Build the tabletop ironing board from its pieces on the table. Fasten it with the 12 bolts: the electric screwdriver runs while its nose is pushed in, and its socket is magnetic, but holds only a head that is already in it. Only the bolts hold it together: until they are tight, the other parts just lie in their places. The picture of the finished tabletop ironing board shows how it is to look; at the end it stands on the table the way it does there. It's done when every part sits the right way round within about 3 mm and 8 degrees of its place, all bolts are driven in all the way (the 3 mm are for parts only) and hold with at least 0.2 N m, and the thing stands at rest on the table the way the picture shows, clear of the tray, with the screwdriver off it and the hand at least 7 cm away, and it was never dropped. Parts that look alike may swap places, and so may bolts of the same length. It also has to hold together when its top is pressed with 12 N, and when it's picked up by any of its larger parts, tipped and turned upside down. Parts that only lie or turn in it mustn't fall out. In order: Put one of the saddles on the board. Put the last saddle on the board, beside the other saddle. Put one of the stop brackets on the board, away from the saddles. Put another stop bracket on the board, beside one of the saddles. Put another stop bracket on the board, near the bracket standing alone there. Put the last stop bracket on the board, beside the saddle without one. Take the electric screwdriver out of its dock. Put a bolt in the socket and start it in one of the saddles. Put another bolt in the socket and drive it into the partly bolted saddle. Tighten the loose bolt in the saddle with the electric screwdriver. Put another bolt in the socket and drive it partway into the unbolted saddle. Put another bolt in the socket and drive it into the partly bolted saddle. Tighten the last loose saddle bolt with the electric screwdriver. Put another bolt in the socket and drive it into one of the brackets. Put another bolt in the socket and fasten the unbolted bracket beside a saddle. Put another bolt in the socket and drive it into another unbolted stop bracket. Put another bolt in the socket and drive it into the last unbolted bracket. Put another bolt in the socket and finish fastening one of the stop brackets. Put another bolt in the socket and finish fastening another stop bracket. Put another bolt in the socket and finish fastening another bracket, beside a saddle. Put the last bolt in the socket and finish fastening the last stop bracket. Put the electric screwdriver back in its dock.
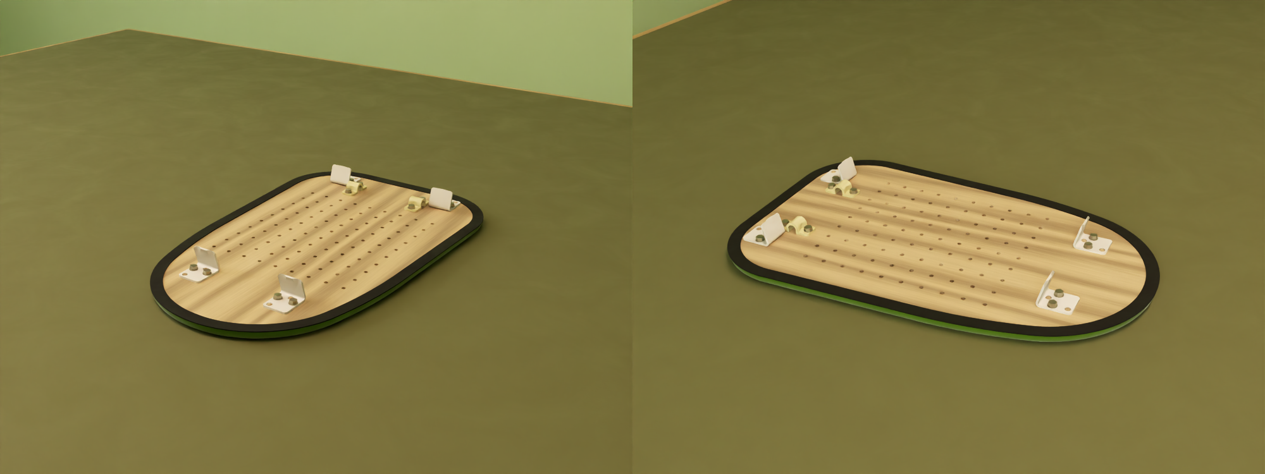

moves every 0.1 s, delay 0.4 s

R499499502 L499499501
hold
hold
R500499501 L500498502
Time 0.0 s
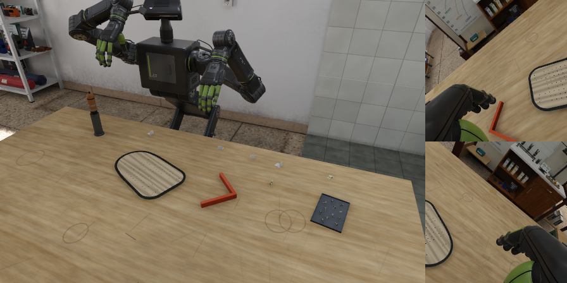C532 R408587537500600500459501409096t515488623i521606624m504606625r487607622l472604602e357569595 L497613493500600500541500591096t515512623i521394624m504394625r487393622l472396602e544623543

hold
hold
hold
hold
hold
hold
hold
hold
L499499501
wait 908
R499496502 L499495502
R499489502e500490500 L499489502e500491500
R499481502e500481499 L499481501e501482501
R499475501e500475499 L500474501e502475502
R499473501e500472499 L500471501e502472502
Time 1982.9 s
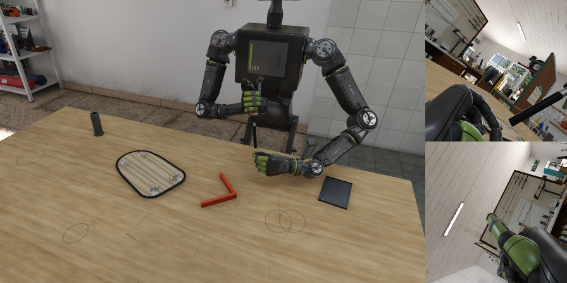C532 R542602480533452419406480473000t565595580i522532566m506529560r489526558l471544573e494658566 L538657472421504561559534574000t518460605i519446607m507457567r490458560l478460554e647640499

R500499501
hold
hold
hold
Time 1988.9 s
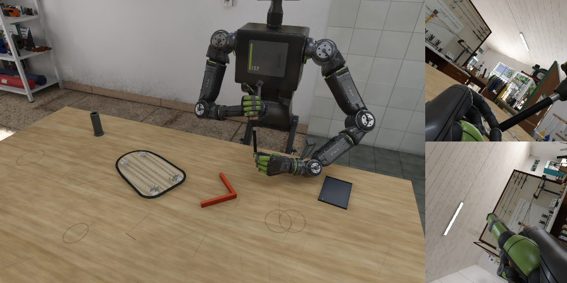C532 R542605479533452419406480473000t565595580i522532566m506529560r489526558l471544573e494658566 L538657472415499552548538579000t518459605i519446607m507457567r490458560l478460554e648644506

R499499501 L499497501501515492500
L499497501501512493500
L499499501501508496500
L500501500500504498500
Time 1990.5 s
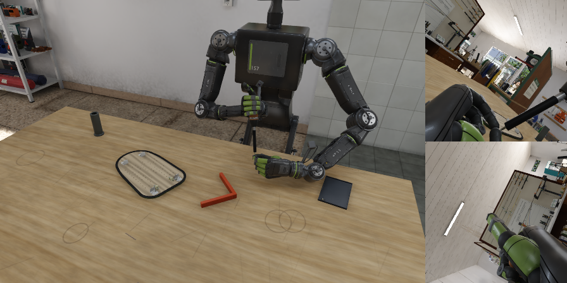C532 R542605479534452419406479473000t565595580i522532566m506529560r489526558l471544573e494658566 L538659471425505566564532570000t518459605i519446607m507457567r490458560l478460554e645638496

hold
hold
hold
hold
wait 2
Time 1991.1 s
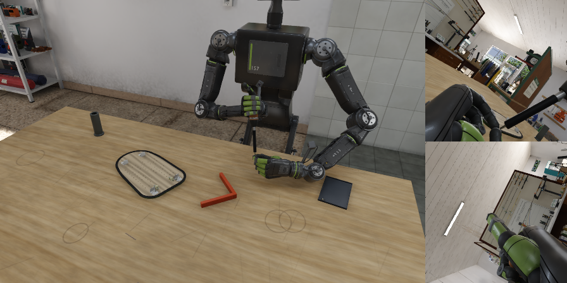C532 R542605479534452419406479473000t565595580i522532566m506529560r489526558l471544573e494658566 L538659471425505566564532570000t518459605i519446607m507457567r490458560l478460554e645638496

hold
hold
hold
hold
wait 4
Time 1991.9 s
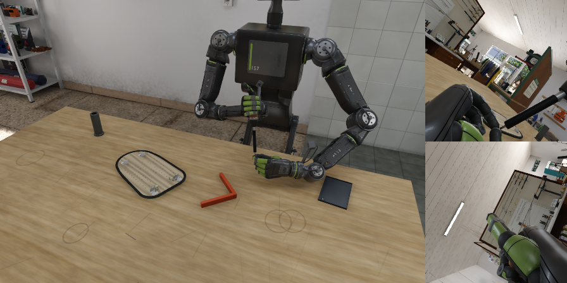C532 R542605479534452419406479473000t565595580i522532566m506529560r489526558l471544573e494658566 L538659471425505566564532570000t518459605i519446607m507457567r490458560l478460554e645638496

hold
hold
hold
hold
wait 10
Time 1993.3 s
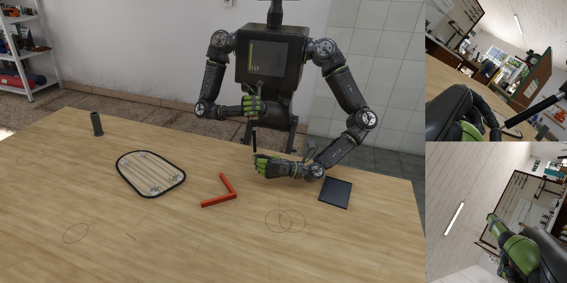C532 R542605479534452419406479473000t565595580i522532566m506529560r489526558l471544573e494658566 L538659471425505566564532570000t518459605i519446607m507457567r490458560l478460554e645638496

hold
hold
hold
hold
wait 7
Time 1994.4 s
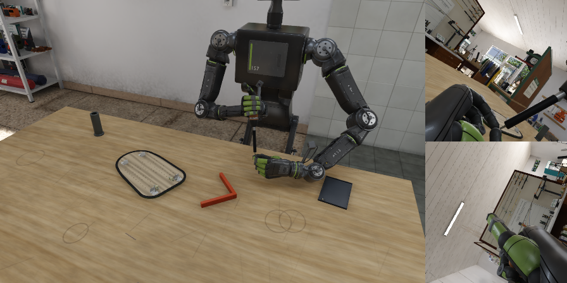C532 R542605479534452419406479473000t565595580i522532566m506529560r489526558l471544573e494658566 L538659471425505566564532570000t518459605i519446607m507457567r490458560l478460554e645638496

hold
hold
hold
hold
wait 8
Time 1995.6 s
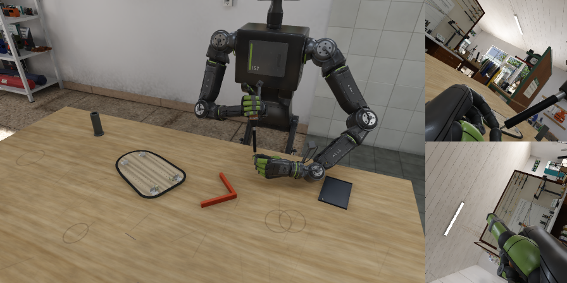C532 R542605479534452419406479473000t565595580i522532566m506529560r489526558l471544573e494658566 L538659471425505566564532570000t518459605i519446607m507457567r490458560l478460554e645638496

hold
hold
hold
hold
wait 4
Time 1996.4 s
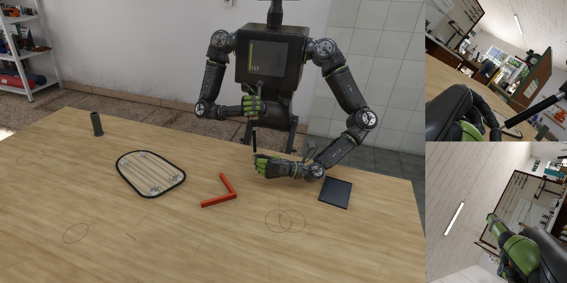C532 R542605479534452419406479473000t565595580i522532566m506529560r489526558l471544573e494658566 L538659471425505566564532570000t518459605i519446607m507457567r490458560l478460554e645638496

hold
hold
hold
hold
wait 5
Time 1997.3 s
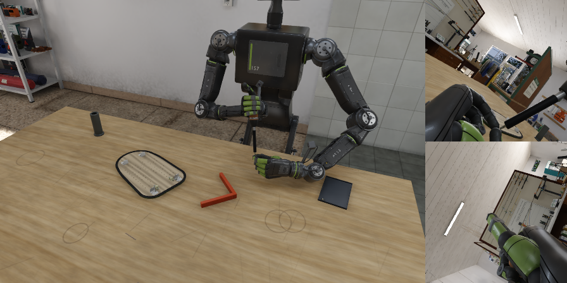C532 R542605479534452419406479473000t565595580i522532566m506529560r489526558l471544573e494658566 L538659471425505566564532570000t518459605i519446607m507457567r490458560l478460554e645638496

hold
hold
hold
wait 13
R499496502 L501500500499500499500m500500501r500501501l500500501
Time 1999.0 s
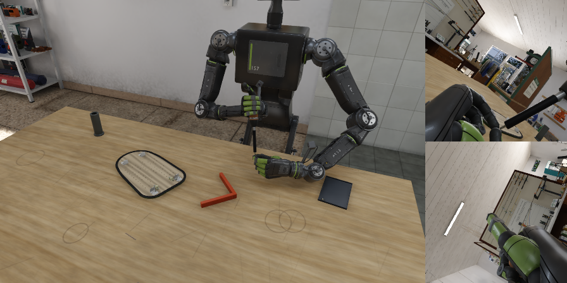C532 R542605479534452419406479473000t565595580i522532566m506529560r489526558l471544573e494658566 L538659471425505566564532570000t518459605i519446607m507457567r490458560l478460554e645638496

R497488505 L504502497495502499500t500502500i500498500m500500502r500500502l500500502
R490485504502500501500 L509501494489504498500t500505501i499495501m500500505r500502503l500500503
R476494495505500502500 L514496490480506496500t500506501i499494501m500500505r500502504l500500502
R463504486508500502500 L518491488473508494500t500505501m499500505l500500502
R457509482509500502500 L521489487470510494500r500500503l501501503
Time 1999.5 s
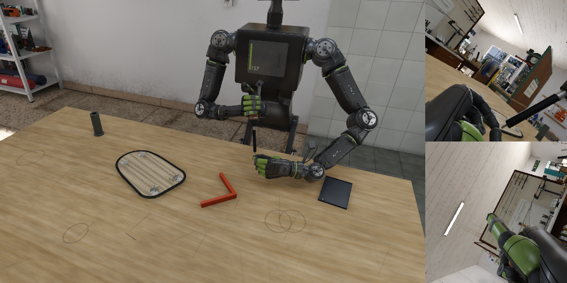C532 R542603479534452419406479473000t565595580i522532566m506529560r489526558l471544573e494658566 L539660471426508567565533568000t518460605i519446607m507457568r490459561l478460555e645637495

R456510482509500502500e465486507 L523489488469511494500r500499502
R457511482510500503500 L523490489470510494500l500501501
R457512481510500503500 L521490490473509494500
R458512481510500503500 L516492493480507496500
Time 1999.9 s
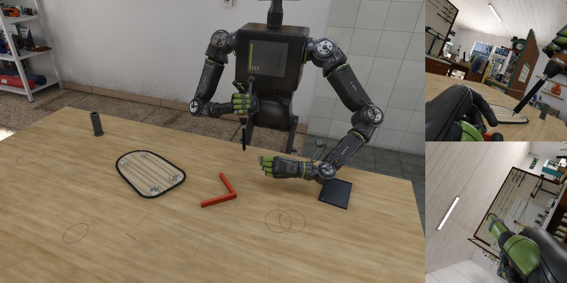C532 R528605474535461415406480471000t565595580i522532566m506529560r489526558l471544573e484655569 L547659465435536567574550545002t518466606i518440608m506457574r490461565l478460558e647629489

R458510481510500502500 L510494495487505498500
R457510481510500502500 L504497498493502499500
R455510480510500503500 L501498500
R455511478510500503500e474477499
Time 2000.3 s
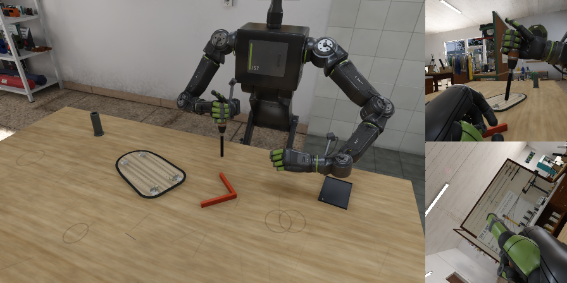C532 R510611466537475410407481468000t565595580i522532566m506529560r489526558l471544573e471648573 L556656460446564555582556514003t518466606i518440608m506457574r490460566l478461559e651620486

R457511478509500503500
R462512480509500503500
R470514485508500502500
R484517493
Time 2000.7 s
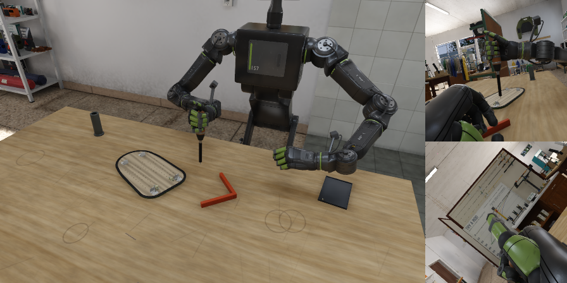C532 R491616457538489408408483465000t565595580i522532566m506529560r489526558l471544573e460640574 L557656459448568551582556509003t518466606i518440608m506457574r490460566l478461559e652619485

R496518499
R501512501
R500506501
R499502501501500501500
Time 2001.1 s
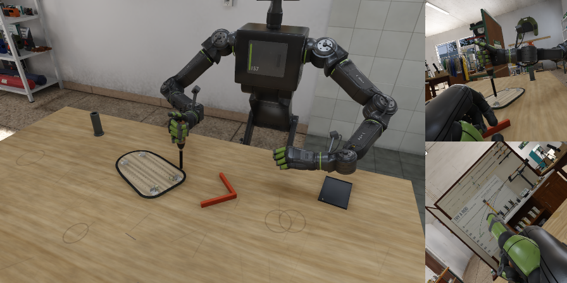C532 R478623450538498408409484463000t565595580i522532566m506529560r489526558l471544573e456635573 L557656459448568551582556509003t518466606i518440608m506457574r490460566l478461559e652619485

R500502501
hold
hold
R500499501
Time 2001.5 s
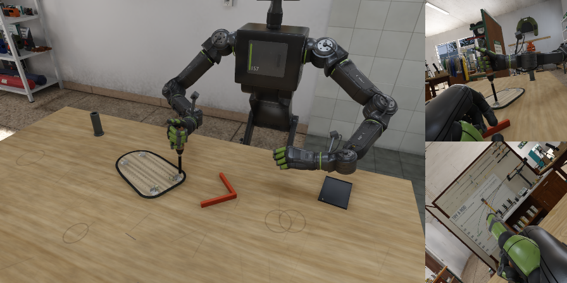C532 R478628450538499408409484463000t565595580i522532566m506529560r489526558l471544573e457637574 L557656459448568551582556509003t518466606i518440608m506457574r490460566l478461559e652619485

hold
hold
hold
hold
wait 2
